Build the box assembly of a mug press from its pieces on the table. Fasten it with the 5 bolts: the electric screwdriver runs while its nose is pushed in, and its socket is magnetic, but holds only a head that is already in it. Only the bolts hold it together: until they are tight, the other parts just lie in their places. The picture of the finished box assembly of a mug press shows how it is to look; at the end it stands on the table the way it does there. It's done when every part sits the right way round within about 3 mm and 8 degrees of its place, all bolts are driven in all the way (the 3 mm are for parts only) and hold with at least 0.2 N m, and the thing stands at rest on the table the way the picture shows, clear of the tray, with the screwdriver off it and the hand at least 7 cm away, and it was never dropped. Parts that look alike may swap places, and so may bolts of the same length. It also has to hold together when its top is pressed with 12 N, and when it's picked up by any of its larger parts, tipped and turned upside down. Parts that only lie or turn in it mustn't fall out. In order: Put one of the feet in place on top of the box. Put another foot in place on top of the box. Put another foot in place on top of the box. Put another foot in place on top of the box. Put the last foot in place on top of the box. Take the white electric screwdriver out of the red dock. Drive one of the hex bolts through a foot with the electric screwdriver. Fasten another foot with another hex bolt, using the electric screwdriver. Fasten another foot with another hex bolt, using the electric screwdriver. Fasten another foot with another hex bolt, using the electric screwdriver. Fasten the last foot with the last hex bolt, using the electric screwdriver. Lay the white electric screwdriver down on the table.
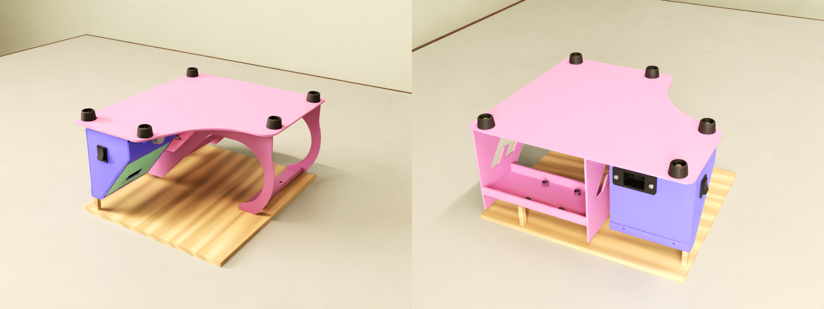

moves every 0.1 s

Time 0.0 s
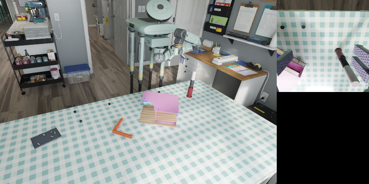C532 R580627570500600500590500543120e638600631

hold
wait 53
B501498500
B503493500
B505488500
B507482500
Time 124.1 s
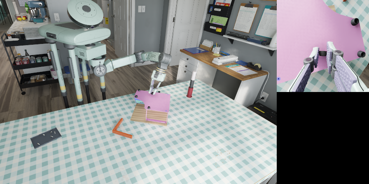C532 R531653507475595482412485544017e509619596

R498500495530505482500
R498500496529505483500
R498501497524504486500
R499502498518503489500
R499504499511502493500
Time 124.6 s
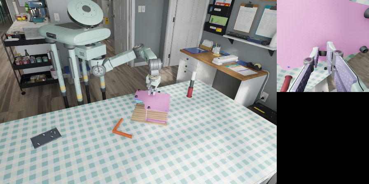C532 R530654505505596529412491546017e507602576

R499506499505501497500
R500505500
hold
hold
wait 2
R500502500500500500515
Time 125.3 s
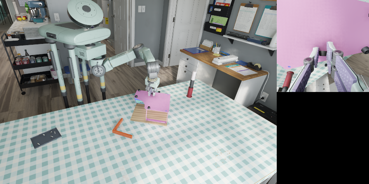C532 R530655505508594533412492546017e507602573

R500502500500500500513
hold
hold
R500500500
R500498500496500501500
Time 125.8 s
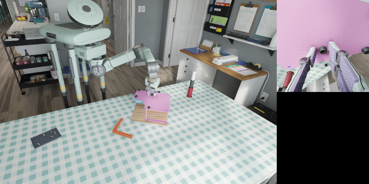C532 R530655505508594533412492546029e507602573

R500496500490500502500
R500497502483499504500
R501499503479499504500
R501500503482499503500
R500500502488499502500
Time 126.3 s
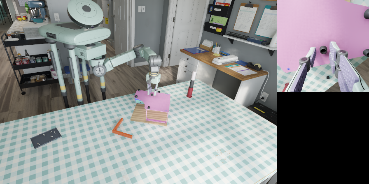C532 R530654506502600508412498547030e507607589

R500500500494500502500
hold
R500500500500500500500
hold
hold
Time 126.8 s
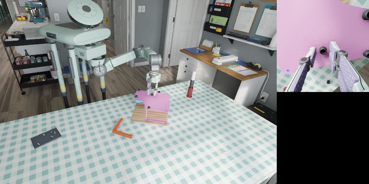C532 R530654506500600500411500546030e507609592

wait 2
R500502500
R500504501
R500504501
R500504501
hold
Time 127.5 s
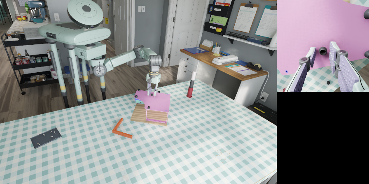C532 R530656506500600500411500546030e507609592

R500501501
R500500501500500500481
hold
hold
hold
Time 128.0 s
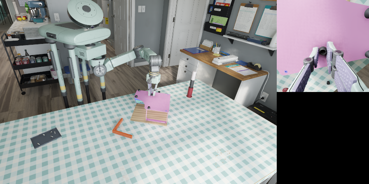C532 R530656507500600500411500546017e507610593

hold
hold
R500500500500500500493
hold
hold
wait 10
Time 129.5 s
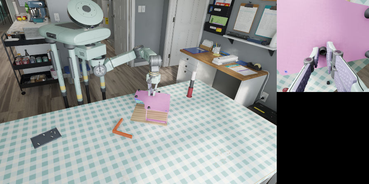C532 R530656507500600500411500546016e507610593

R500498499
R500493499
R503489501500499500500
R511488503500497500500
R521490504500495500500
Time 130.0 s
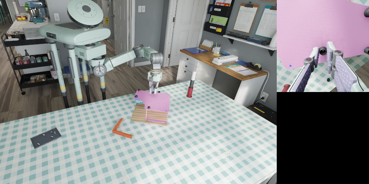C532 R533652507500600500410500544016e507608592

R531493505500492500500
R538495506500490500500
R539496507500490499500
R535496506500491499500
R530495505500492499500
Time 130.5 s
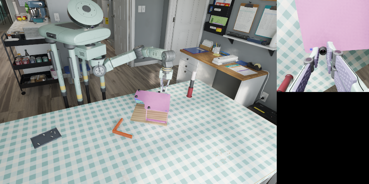C532 R553649509499600500404499528016e508608586

R524496503501494499500
R517498502501495499500
R510499501
hold
hold
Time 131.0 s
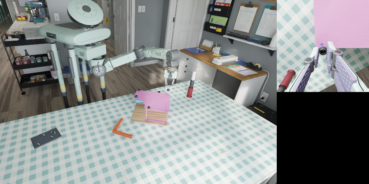C532 R559648510500600501402500522016e509608582

hold
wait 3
R500501500
R501507500
R502514500
R502515499
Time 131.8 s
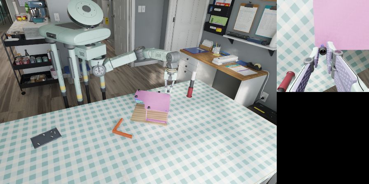C532 R559652510500600501403500522016e509609582

R502513498
R501510499
R500508500499500500514
R500505500499500500512
hold
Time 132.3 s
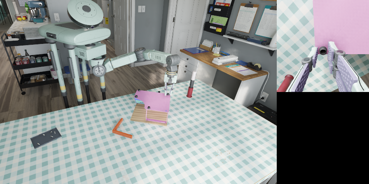C532 R560656510500600500402500522022e510612583

hold
hold
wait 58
R500499500
R500494501
R500488502
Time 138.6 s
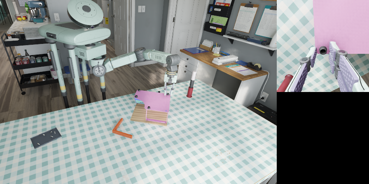C532 R560655510500600500403500522028e510611583

R498488508498499501500
R496491516495499503500
R495495530490498505500
R495500541487497507500
R495508547484497509500
